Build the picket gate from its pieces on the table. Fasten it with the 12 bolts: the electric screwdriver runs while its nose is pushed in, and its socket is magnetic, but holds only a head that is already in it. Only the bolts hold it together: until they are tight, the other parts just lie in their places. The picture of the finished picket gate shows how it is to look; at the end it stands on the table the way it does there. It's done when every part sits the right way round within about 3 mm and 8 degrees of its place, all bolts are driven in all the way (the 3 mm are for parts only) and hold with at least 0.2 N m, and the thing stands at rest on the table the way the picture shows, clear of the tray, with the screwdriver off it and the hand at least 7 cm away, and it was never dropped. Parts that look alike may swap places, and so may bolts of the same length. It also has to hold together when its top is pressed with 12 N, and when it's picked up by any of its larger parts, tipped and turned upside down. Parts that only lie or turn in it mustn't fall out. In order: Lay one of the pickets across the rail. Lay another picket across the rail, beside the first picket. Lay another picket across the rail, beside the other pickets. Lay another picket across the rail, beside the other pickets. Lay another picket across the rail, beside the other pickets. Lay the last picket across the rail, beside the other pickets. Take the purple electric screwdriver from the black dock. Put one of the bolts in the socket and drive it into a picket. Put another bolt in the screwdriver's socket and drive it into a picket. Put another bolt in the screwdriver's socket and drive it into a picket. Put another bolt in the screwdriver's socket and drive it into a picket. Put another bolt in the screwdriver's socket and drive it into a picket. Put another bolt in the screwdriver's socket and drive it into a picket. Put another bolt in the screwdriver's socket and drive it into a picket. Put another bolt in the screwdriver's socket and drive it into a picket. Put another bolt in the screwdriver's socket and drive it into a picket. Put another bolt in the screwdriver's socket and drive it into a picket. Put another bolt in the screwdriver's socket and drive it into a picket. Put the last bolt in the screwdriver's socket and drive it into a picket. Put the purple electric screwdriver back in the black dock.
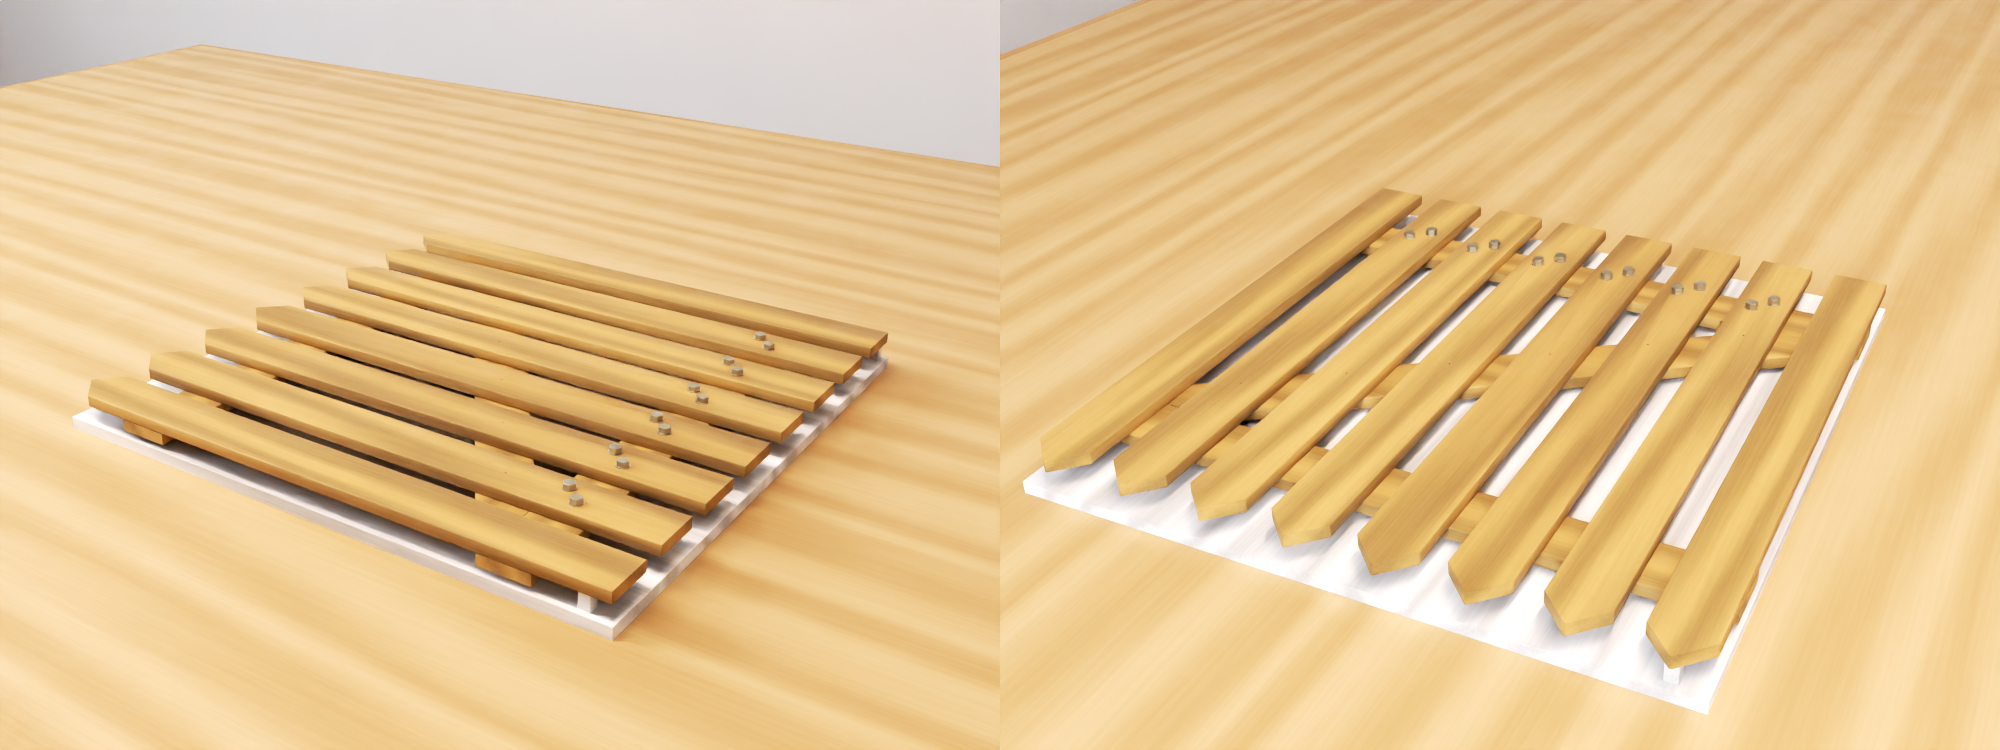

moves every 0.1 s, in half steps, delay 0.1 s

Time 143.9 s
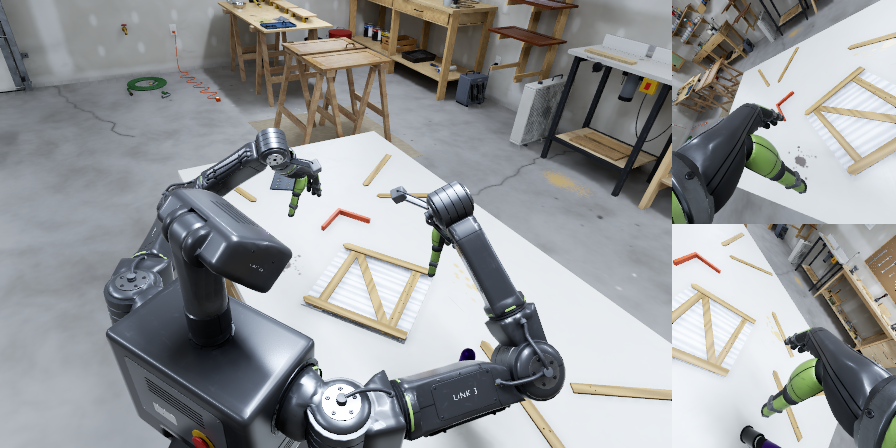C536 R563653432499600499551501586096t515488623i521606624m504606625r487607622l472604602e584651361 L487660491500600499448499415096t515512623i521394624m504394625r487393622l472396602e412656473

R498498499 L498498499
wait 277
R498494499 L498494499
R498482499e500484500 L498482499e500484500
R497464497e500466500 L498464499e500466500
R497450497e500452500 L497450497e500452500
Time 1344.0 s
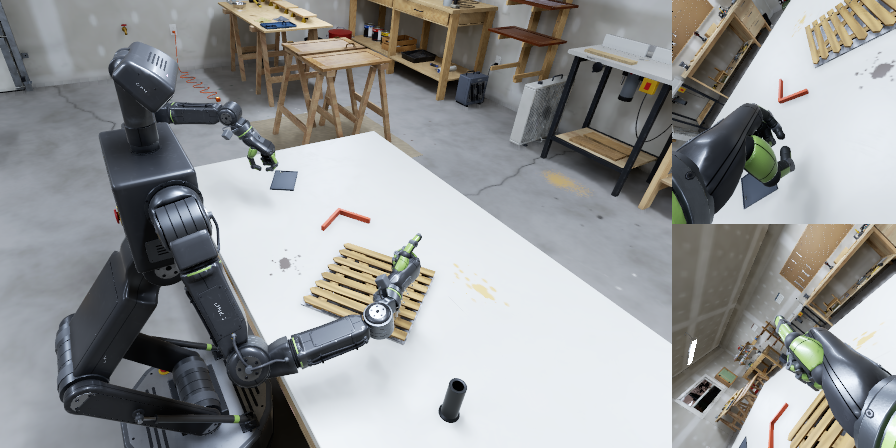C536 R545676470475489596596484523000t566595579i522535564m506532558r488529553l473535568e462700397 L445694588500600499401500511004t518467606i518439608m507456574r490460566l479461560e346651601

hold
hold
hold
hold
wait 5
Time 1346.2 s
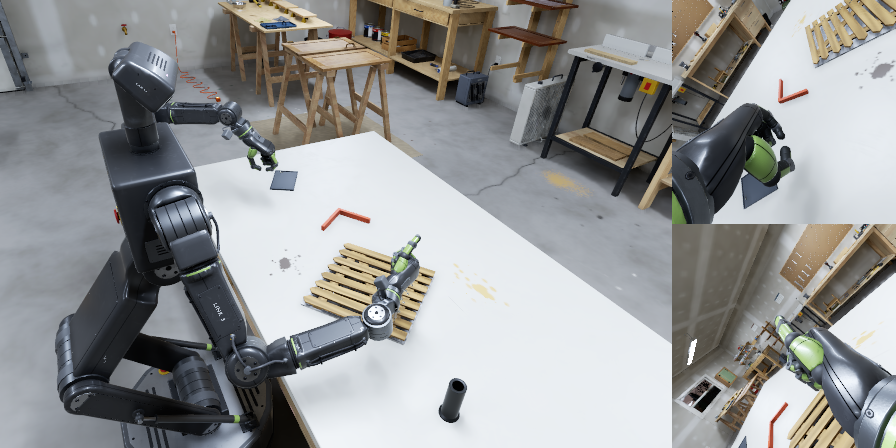C536 R544677470475489596596484523000t566595579i522535564m506532558r488529553l473535568e462701397 L445694588500600499401500511004t518467606i518439608m507456574r490460566l479461560e346651601

hold
hold
hold
hold
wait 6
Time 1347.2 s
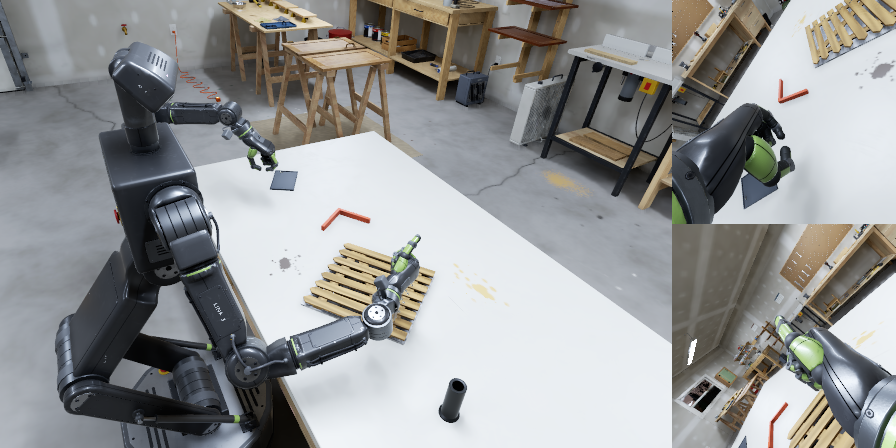C536 R544677470475489596596484523000t566595579i522535564m506532558r488529553l473535568e462700396 L445694588500600499401500511004t518467606i518439608m507456574r490460566l479461560e346651601

hold
R498500499
R498504499
R498506499
R498506499
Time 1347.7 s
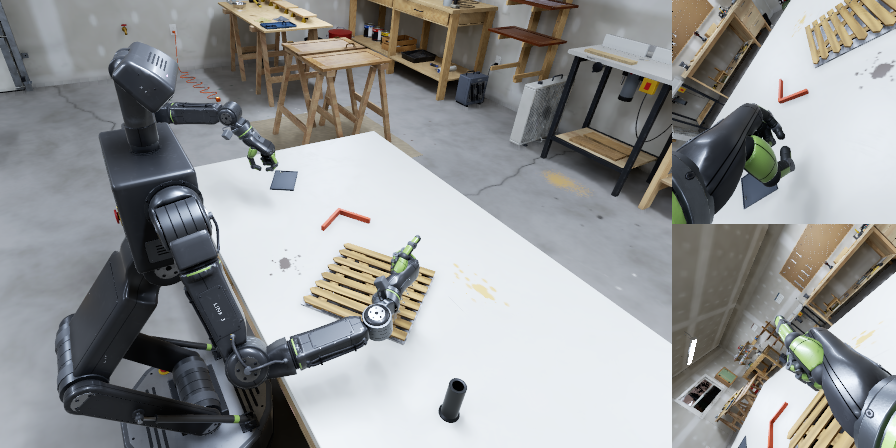C536 R544678470475489596596484523000t566595579i522535564m506532558r488529553l473535568e462701397 L445694588500600499401500511004t518467606i518439608m507456574r490460566l479461560e346651601

hold
R498492499
R498488499
hold
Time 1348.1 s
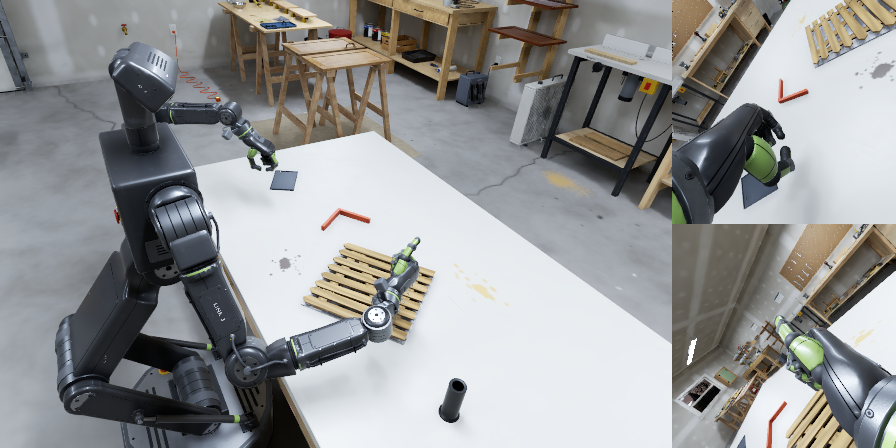C536 R544678470475489596596484523000t566595579i522535564m506532558r489529553l473535568e461701397 L446694588500600499401500511004t518467606i518439608m507456574r490460566l479461560e346651601

hold
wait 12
R498498499
R498500499
R498502499
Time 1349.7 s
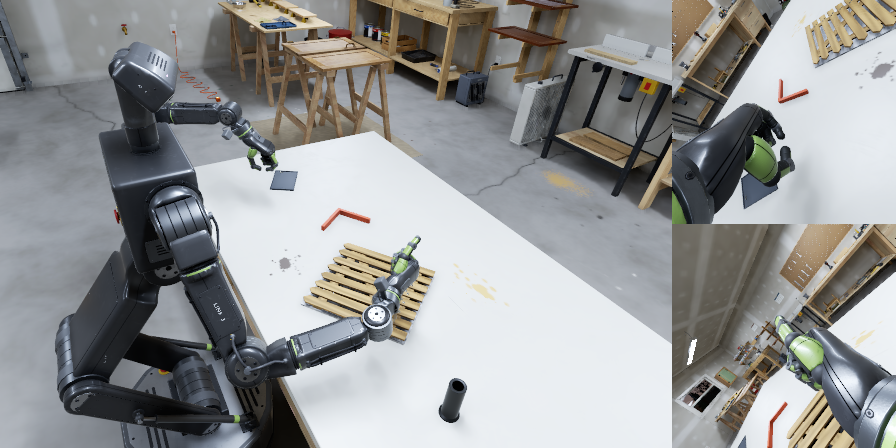C536 R544678470475489596596484523000t566595579i522535564m506532558r489529553l473535568e462701397 L445694588500600499401500511004t518467606i518439608m507456574r490460566l479461560e346651601

R498502499
R498502499
R498504499
R498506499
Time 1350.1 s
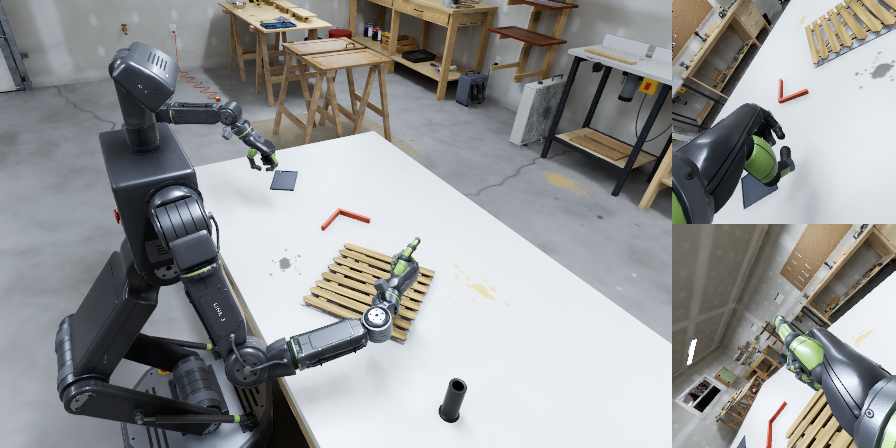C536 R544679470475489596596484523000t566595579i522535564m506532558r489529553l473535568e461701397 L445694588500600499401500511004t518467606i518439608m507456574r490460566l479461560e346651601

R498508499
R497508500
R498498499
hold
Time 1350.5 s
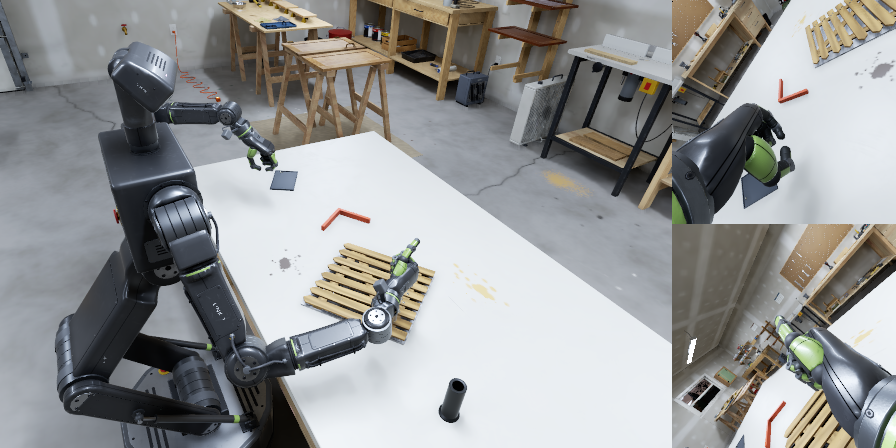C536 R544680470475490596596484523000t566595579i522535564m506532558r489529553l473535568e461701397 L445694588500600499401500511004t518467606i518439608m507456574r490460566l479461560e346651601

R501498498
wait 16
R498500499
R497504500
R497506500
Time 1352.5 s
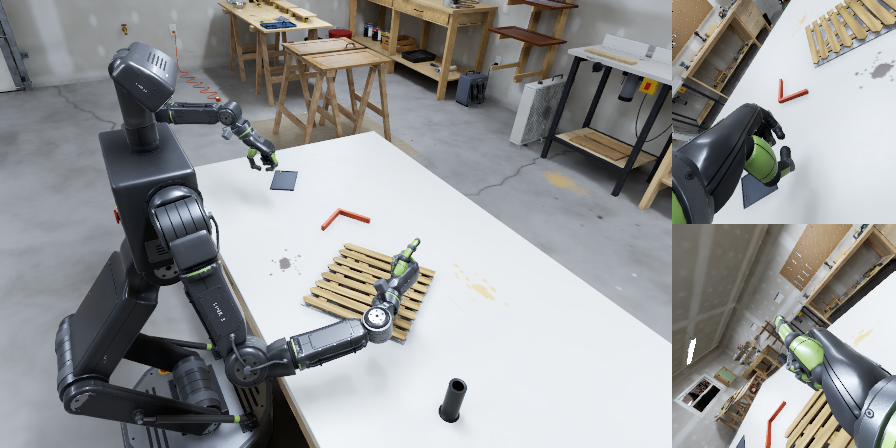C536 R544680470475489596596484523000t566595579i522535564m506532558r489529553l473535568e461701398 L445694588500600499401500511004t518467606i518439608m507456574r490460566l479461560e346651601

R499508502
hold
R500508500
hold
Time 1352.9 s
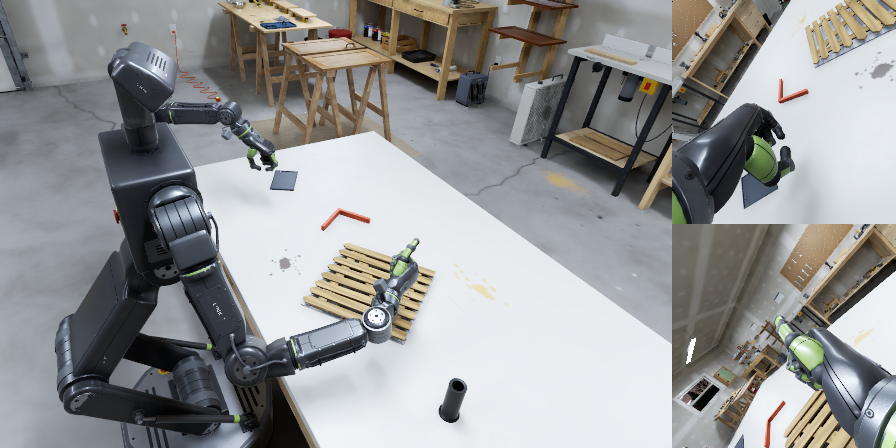C536 R544680470475490596596483523000t566595579i522535564m506532558r489529553l473535568e461701398 L445693588500600499401500511004t518467606i518439608m507456574r490460566l479461560e346651601

hold
hold
hold
hold
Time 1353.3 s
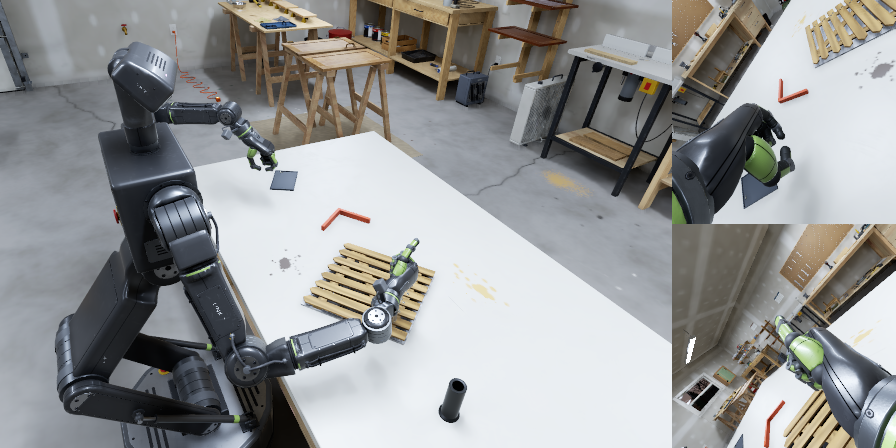C536 R544680470475490596596483523000t566595579i522535564m506532558r489529553l473535568e461701398 L445693588500600499401500511004t518467606i518439608m507456574r490460566l479461560e346651601

R500506500e493518528
R500508500
hold
R500508497
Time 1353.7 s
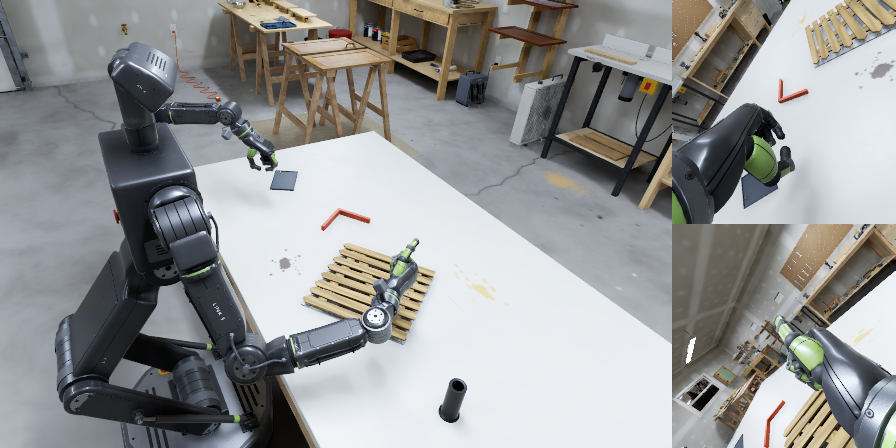C536 R544681471475490596596483523000t566595579i522535564m506532558r489529553l473535568e461703401 L445694588500600499401500511004t518467606i518439608m507456574r490460566l479461560e346651601

R500508497
R501508498
R501510498
hold
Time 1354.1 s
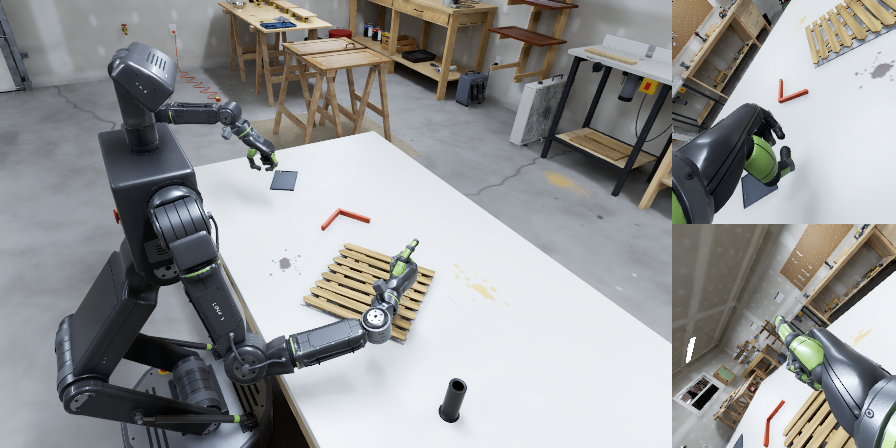C536 R544681471475490596596483523000t566595579i522535564m506532558r489529553l473535568e461703401 L445693588500600499401500511004t518467606i518439608m507456574r490460566l479461560e346651601

hold
hold
R501510498
hold
